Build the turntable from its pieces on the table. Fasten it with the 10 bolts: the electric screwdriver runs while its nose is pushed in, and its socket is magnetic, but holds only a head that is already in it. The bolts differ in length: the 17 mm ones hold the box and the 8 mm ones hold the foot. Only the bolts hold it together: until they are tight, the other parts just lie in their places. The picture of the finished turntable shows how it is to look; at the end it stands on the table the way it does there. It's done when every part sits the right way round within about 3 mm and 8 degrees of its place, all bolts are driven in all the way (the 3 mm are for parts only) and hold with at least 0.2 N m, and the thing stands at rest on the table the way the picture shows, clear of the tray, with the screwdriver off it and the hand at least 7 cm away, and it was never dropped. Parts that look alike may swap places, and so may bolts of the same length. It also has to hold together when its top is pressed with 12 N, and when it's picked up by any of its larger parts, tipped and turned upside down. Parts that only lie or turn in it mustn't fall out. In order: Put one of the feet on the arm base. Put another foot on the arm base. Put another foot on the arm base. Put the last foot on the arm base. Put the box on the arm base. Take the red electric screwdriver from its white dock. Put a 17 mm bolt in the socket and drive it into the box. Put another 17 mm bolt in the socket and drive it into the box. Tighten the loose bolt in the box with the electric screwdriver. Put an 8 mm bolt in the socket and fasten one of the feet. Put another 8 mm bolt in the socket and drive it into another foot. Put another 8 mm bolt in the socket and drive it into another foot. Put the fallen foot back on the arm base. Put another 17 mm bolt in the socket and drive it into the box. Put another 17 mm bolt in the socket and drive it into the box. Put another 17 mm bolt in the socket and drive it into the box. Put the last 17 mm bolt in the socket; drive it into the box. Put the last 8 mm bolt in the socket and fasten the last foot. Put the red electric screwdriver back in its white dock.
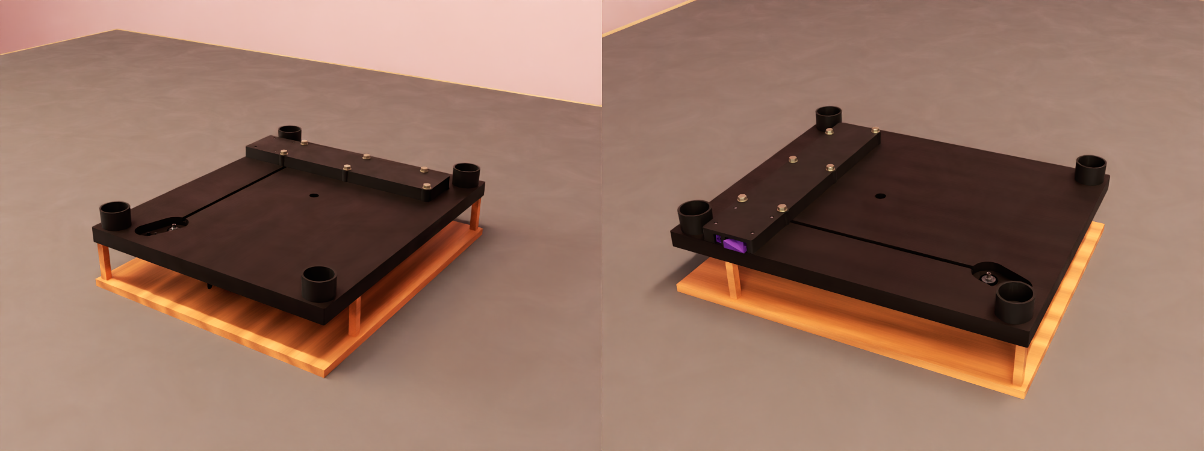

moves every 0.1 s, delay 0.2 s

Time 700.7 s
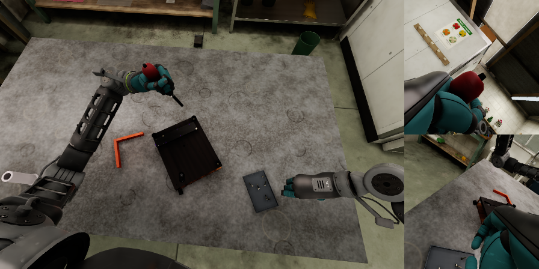C568 R574639251499600494400500508005t517533606i518562608m507543574r490540566e627575176 L481590313555483418424531443000t535438603i520464570m506465569r491468564e395631261

B500500429
B500500427
B500500428
B500500433
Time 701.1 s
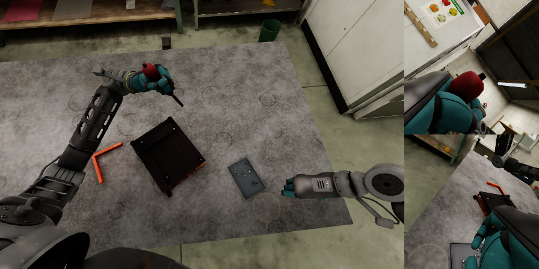C569 R575642253499600494400500508005t517533606i518562608m507543574r490540566e628577179 L482593315554483418424531443000t535438603i520464570m506465569r491468564e396634262

B500500441
B500500452
B500500465
B500500480
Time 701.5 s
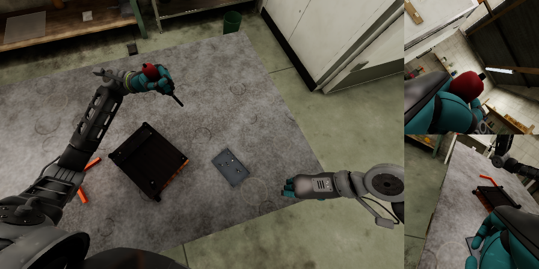C569 R573640252499600494400500508005t517533606i518562608m507543574r490540566e626575176 L481591313554483418424531443000t535438603i520464570m506465569r491468564e395632261

hold
hold
hold
hold
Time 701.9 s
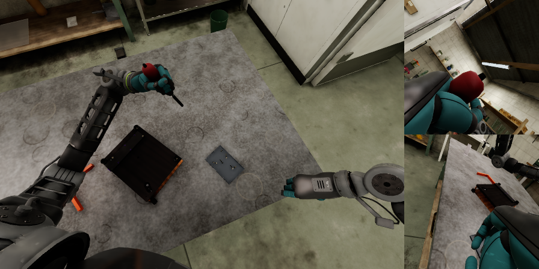C569 R571642255500600494400500506005t517533606i518562608m507543574r490540566e626577177 L477593314556483419425531442000t535438603i520464570m506465569r491468564e393634262

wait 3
Lr498490490
hold
hold
Lr499490491
hold
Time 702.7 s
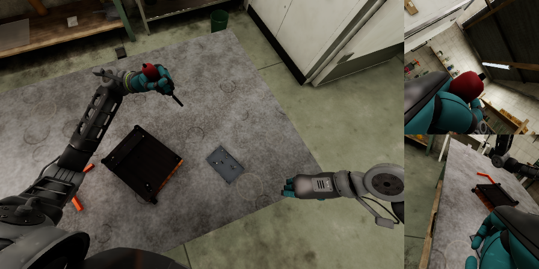C569 R571642255500600494400500506005t517533606i518562608m507543574r490540566e626577178 L477593314556483419425531441000t535438603i520464570m505465569r490469564e393634262

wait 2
R497504504499503500500
R492510509499508500500
R487518514498512500500 Lr500490491
R484523518497516500500
R482524520497517500500
